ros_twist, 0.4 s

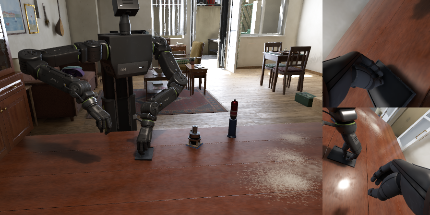R 444 -322 152, 0 0 -100, 88 48 0, 16, tips 12 26 105, 20 53 106, 5 54 106, -8 34 55, -18 33 50. L 487 -165 18, -2 3 -100, -64 76 4, 2, tips 13 -32 105, 20 -47 106, 5 -46 105, -8 -35 52, -18 -33 48. Base. Camera 1358 -646 582, -78 53 -33, 56 82 -1

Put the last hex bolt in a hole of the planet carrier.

right_twist: {linear: {x: 0.000, y: 0.000, z: 0.000}, angular: {x: 0.00, y: 0.00, z: 0.00}}
right_gripper: {position: 0.016}
right_thumb: {thumb_x: 0.000, thumb_y: 0.000, thumb_z: 0.000}
right_index: {index_x: 0.000, index_y: 0.000, index_z: 0.000}
right_middle: {middle_x: 0.000, middle_y: 0.000, middle_z: 0.000}
right_ring: {ring_x: 0.000, ring_y: 0.000, ring_z: 0.000}
right_little: {little_x: 0.000, little_y: 0.000, little_z: 0.000}
left_twist: {linear: {x: 0.000, y: 0.001, z: 0.017}, angular: {x: 0.00, y: 0.00, z: 0.00}}
left_gripper: {position: 0.000}
left_thumb: {thumb_x: 0.000, thumb_y: 0.000, thumb_z: 0.000}
left_index: {index_x: 0.000, index_y: 0.000, index_z: 0.000}
left_middle: {middle_x: 0.000, middle_y: 0.000, middle_z: 0.000}
left_ring: {ring_x: 0.000, ring_y: 0.000, ring_z: 0.000}
left_little: {little_x: 0.000, little_y: 0.000, little_z: 0.000}
cmd_vel: {linear: {x: 0.000, y: 0.000}, angular: {z: 0.000}}
